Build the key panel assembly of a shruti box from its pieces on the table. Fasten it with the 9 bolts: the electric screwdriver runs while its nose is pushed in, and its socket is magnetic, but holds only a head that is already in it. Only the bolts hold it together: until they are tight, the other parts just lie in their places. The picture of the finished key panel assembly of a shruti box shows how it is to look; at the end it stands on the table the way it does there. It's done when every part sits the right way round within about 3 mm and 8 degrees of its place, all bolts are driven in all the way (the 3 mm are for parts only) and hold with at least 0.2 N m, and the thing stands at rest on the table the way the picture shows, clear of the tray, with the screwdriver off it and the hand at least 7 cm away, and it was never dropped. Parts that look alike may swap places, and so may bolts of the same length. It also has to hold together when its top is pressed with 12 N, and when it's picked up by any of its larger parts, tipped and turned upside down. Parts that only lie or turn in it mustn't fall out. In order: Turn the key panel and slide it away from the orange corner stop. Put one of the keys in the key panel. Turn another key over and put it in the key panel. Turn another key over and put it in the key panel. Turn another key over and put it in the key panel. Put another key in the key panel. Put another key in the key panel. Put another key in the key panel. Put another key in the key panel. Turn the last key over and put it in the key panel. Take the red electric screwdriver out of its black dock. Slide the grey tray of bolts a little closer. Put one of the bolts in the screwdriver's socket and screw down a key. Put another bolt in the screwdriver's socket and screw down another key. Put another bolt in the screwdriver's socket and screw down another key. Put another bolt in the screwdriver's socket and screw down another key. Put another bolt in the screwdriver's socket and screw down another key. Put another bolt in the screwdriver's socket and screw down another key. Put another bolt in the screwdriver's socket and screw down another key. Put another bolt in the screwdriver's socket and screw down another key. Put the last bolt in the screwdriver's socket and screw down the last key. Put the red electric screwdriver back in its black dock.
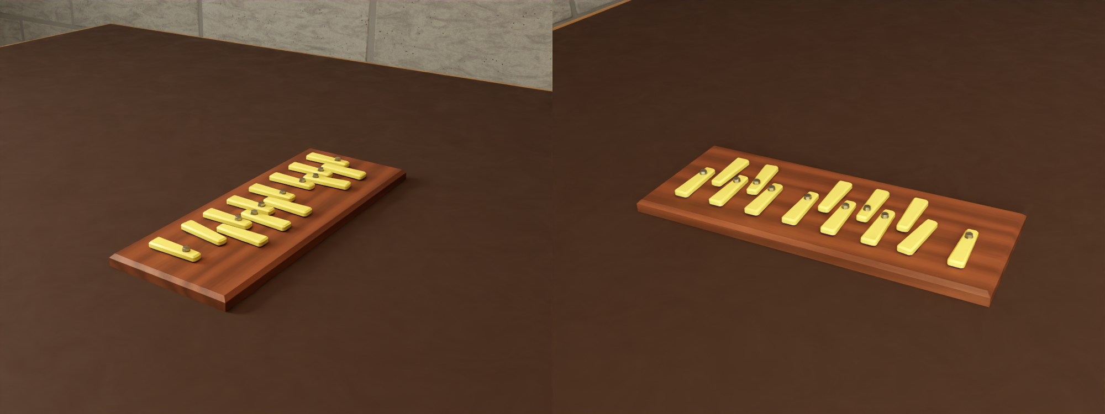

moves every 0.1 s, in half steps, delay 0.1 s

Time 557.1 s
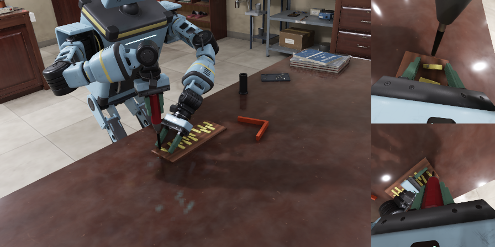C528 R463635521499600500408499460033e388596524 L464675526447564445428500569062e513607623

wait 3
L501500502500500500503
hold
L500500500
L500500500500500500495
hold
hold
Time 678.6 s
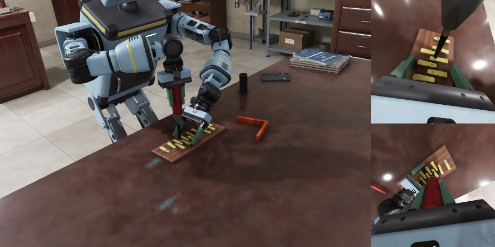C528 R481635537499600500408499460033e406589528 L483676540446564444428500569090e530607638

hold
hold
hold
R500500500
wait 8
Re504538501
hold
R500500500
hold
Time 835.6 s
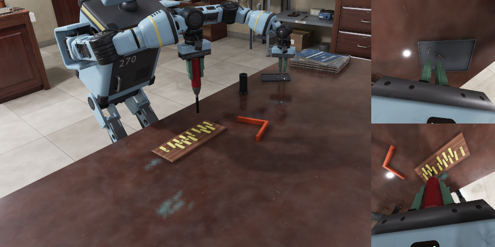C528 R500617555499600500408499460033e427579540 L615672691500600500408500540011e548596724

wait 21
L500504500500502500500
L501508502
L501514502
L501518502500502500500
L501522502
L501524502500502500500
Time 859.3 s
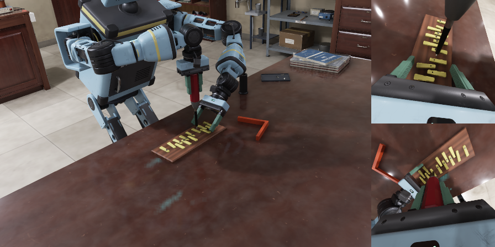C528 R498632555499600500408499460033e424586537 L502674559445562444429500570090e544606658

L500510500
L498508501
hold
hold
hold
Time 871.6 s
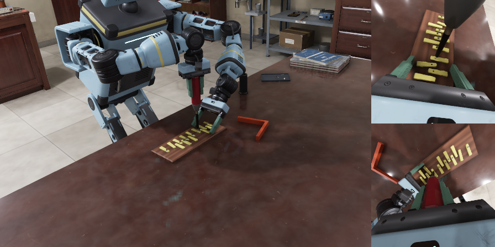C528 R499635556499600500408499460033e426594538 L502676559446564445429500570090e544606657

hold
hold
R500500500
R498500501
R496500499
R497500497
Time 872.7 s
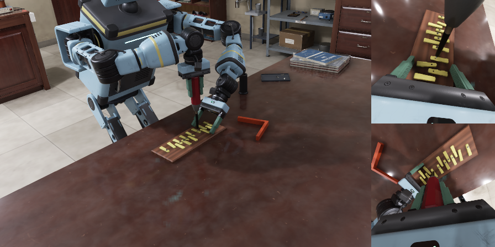C528 R499635555499600501408499460033e425594537 L502676559446564445429500570090e544606657

R504500501
R503500503
R499498504
R497498503
R496500501
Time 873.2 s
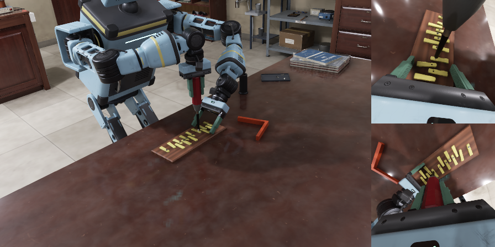C528 R499636556499600500408499460033e426594538 L502676559446564445429500570090e544606657

R496500499
R495500497
R496500495
R500502494
R505502495
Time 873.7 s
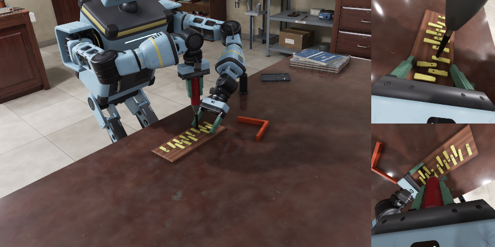C528 R498636556499600500408499460033e425595537 L502676559446564445429500570090e544606657

hold
R503500503
R501502504
R501502504
hold
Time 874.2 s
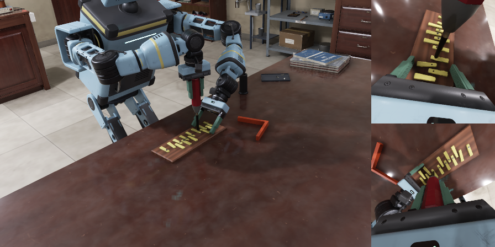C528 R499637556499600500408499460033e425595537 L502676559446564445429500570090e544606657

R500502500
hold
hold
hold
R500500500
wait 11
Re502512501
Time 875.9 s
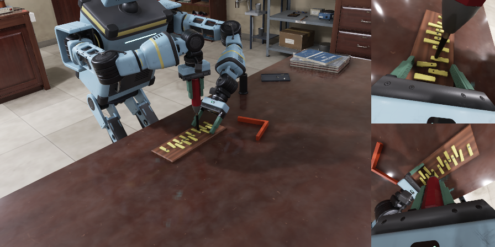C528 R499637556499600500408499460033e425595537 L502676559446564445429500570090e544606657

Le498496494
hold
hold
R502498499
hold
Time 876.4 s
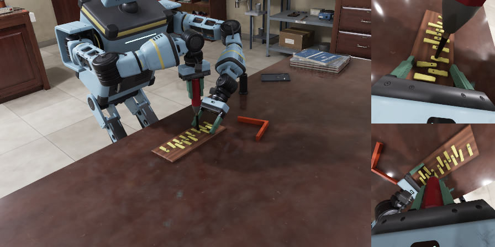C528 R499637556499600500408499460033e426596538 L502676559446564445429500570090e544605657

R502500501
hold
hold
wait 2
R499498498
R498500499
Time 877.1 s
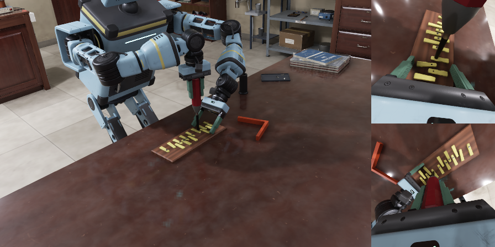C528 R499637556499600500408499460033e426596538 L502676559446564445429500570090e544605657

hold
hold
hold
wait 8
R501500498
hold
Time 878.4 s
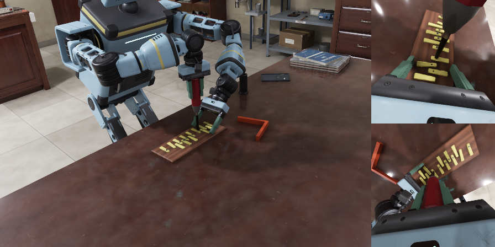C528 R499637556499600500408499460033e426596537 L502676559446564445429500570090e544605657

R502500499
hold
R501500502
hold
R498500501
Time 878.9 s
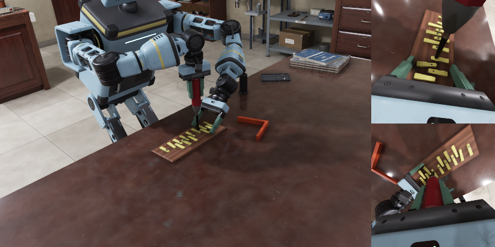C528 R499637556499600500408499460033e426596538 L502676559446564445429500570090e544605657

R496500499
hold
R499500496
R501500496
R503500495 L498508501
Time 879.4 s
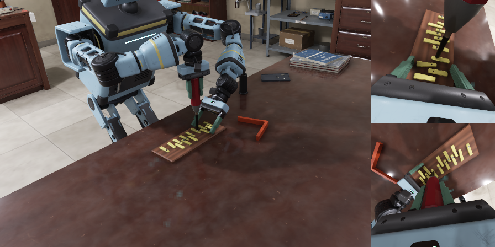C528 R498637556500600500408500460033e425596537 L502676559446564445429500570090e544605657

R503500497
R504500499
R504498501
R505498503
R502498506
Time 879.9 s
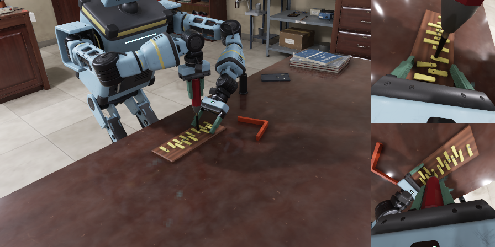C528 R499637555499600500408499460033e426596538 L502676559446564445429500570090e544605657

R499498504
R496500501
R494500500
R493502498
R497502497
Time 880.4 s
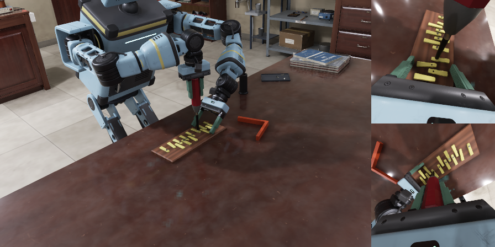C528 R498637556500600500408500460033e425597537 L502676559446564445429500570090e544605657

R498504494
R500502494
R501500498
hold
R502500501
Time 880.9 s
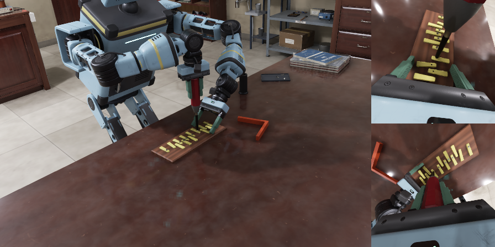C528 R498637556500600501408500460033e425597537 L502676559446564445429500570090e544605657

hold
R502500499
hold
hold
hold
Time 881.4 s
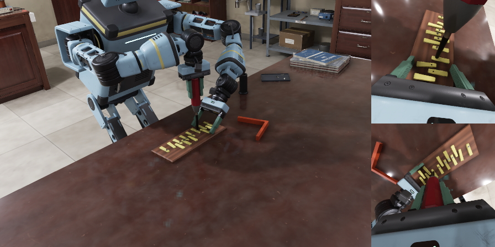C528 R499637556499600500408499460033e426596537 L502676559446564445429500570090e544605657

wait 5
R504500499
hold
R504500499
R502498499
R501498502
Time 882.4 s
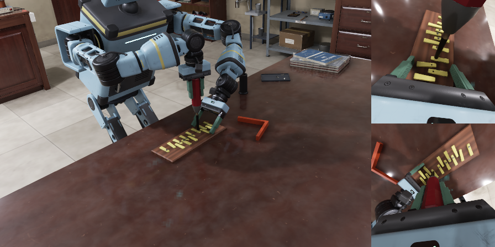C528 R499637556499600500408499460033e426596538 L502676559446564445429500570090e544605657

R499500502
R496500501
R496502499
R497502497
R498500494
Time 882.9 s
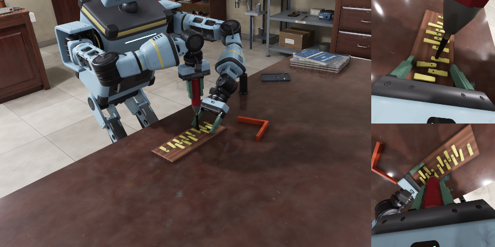C528 R499637556500600500408500460033e425597537 L502676559446564445429500570090e544605657

R500500494
R503500495
R505500496
R506500500
R505500503
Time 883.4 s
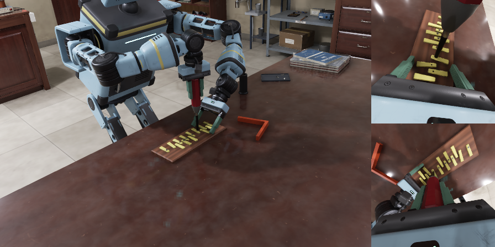C528 R499637555499600501408499460033e426596538 L502676559446564445429500570090e544605657

R503500503
R501500504
R500500506
R497498503
R494500502
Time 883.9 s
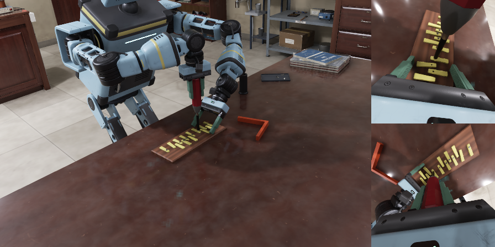C528 R499637556499600499408499460033e426596538 L502676559446564445429500570090e544605657

R493500498
R495500495
R496500495
R501500496
hold
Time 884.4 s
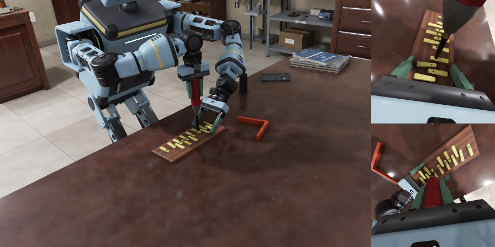C528 R498637556501600500408501460033e425597537 L502676559446564445429500570090e544605657

R502500499
R502500501
hold
hold
hold
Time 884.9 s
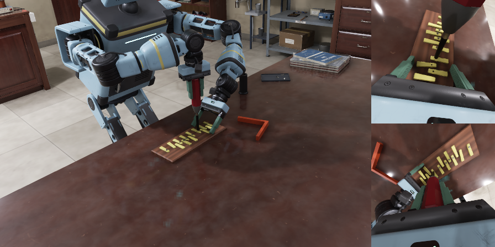C528 R499637556499600500408500460033e426597537 L502676559446564445429500570090e544605657

hold
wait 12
R500504500
R500506500
R500508500
R500508500
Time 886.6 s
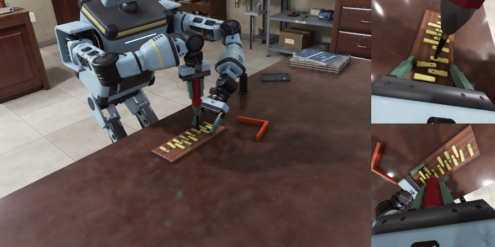C528 R499638556500600500408500460033e426597537 L502676559446564445429500570090e544605657

hold
hold
R499508498
hold
hold
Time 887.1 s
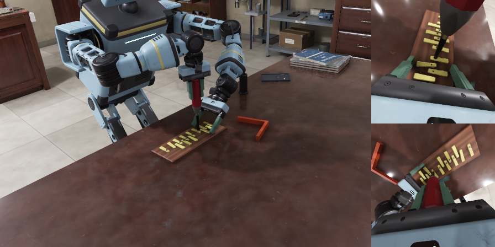C528 R499638556500600500408500460033e426597537 L502676559446564445429500570090e544606657

hold
hold
hold
R500508500
hold
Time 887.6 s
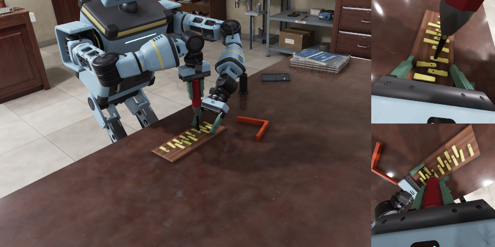C528 R499638556500600500408500460033e426597537 L502676559446564445429500570090e544606657

hold
hold
hold
hold
hold
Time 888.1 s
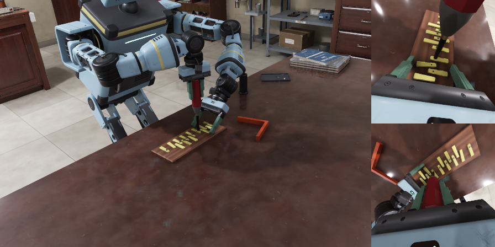C528 R499638556500600500408500460033e426597538 L502676559446564445429500570090e544606657

R498508501
hold
hold
hold
hold
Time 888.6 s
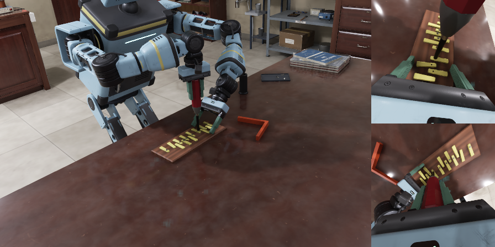C528 R499638556500600500408500460033e425597537 L502676559446564445429500570090e544605657

hold
hold
R499506498
hold
hold
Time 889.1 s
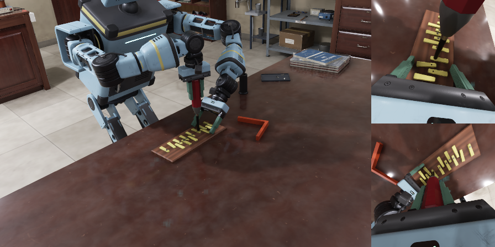C528 R499638556500600500408500460033e425597537 L502676559446564445429500570090e544605657

hold
hold
hold
hold
hold
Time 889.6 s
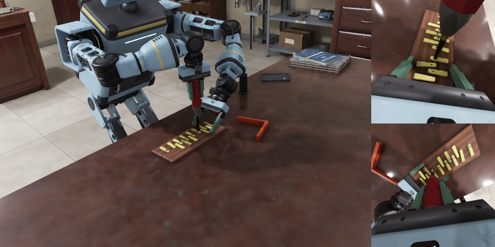C528 R499638556500600500408500460033e425597537 L502676559446564445429500570090e544605657

hold
R500508500
hold
hold
hold
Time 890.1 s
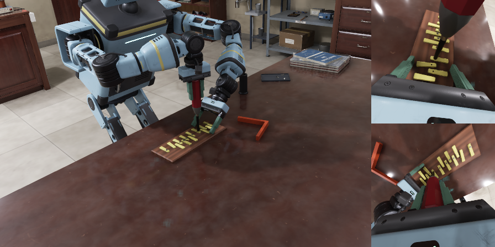C528 R499639556500600500408500460033e426597537 L502676559446564445429500570090e544605657

hold
hold
R499508498
hold
hold
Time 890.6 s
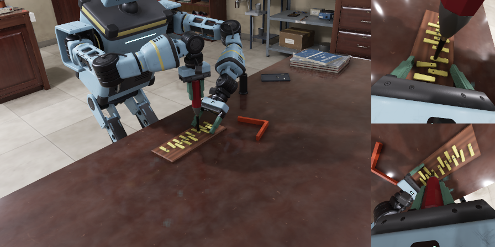C528 R499639556500600500408500460033e426597537 L502676559446564445429500570090e544605657

hold
hold
R500508500
hold
hold
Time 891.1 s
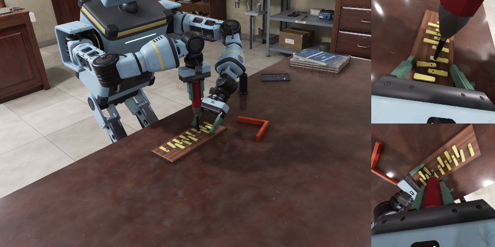C528 R499639556500600500408500460033e426597537 L502676559446564445429500570090e544605657

hold
hold
hold
R498508499
hold
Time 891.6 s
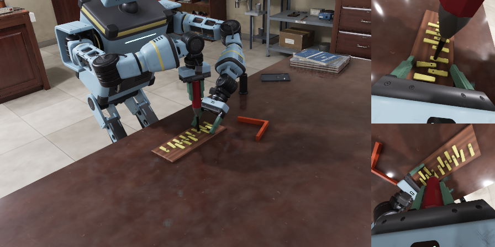C528 R499639556500600500408500460033e426597538 L502676559446564445429500570090e544605657

hold
R500508500
hold
hold
R499508498
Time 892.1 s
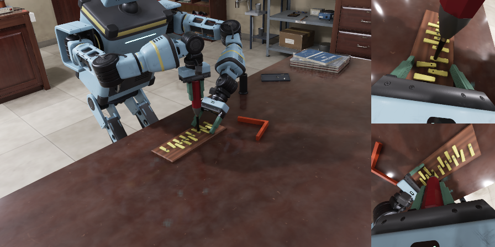C528 R499639556500600500408500460033e425598537 L502676559446564445429500570090e544605657

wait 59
R499504498
R499500498
R500496500
R500490500
R500480500 L501504504
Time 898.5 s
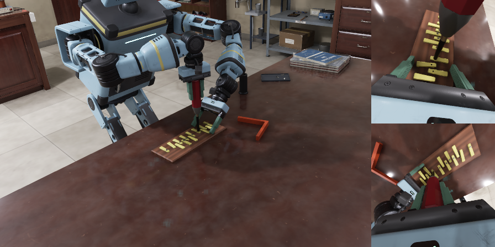C528 R499639556500600500408500460033e425597537 L502676559446564445429500570090e544605657

R501468502e502470501 L504498507
R503460503e503458503 L507486510
R505458505 L513474517500502500503
R508456506 L525468528501504498503
R510458507e511466509 L534472540503506497492
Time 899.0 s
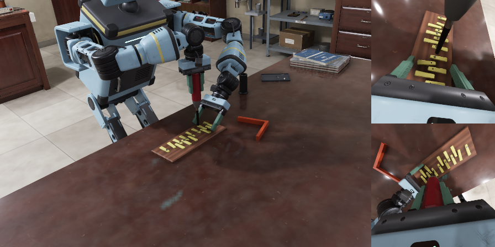C528 R499631556499600500408499460033e426590538 L504673561446564445429500570092e545603659

R510456507 L548478553505508495500
R510456506e507462510 L559488569507512494490
R508460506 L565492577508516492500e518480555
R505470505 L565498584510518491494
R505476503 L568494581507516490500
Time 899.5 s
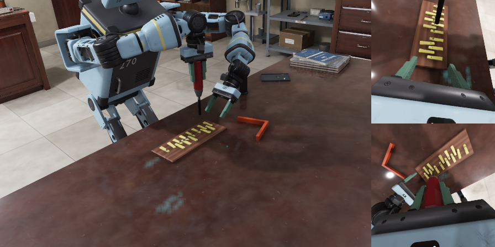C528 R502620558499600500408499460033e429581541 L517668577445570454436500577078e551597673

R502490501 L566504581507516490494
Re501488502 L568498581507518490500e507482546
R500496500 L568498581509518489494
L570498580507516488500
L570502580507516488494
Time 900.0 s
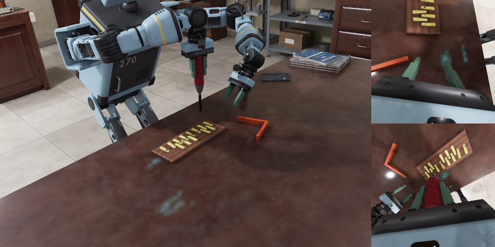C528 R503617558499600500408499460033e430578542 L536667600446578468449500586060e553593687

L575498581507518488500
L572498579507518488494e500488535
L571498582505516488500
L570498580505516488495
L572500578505516488500e497492528
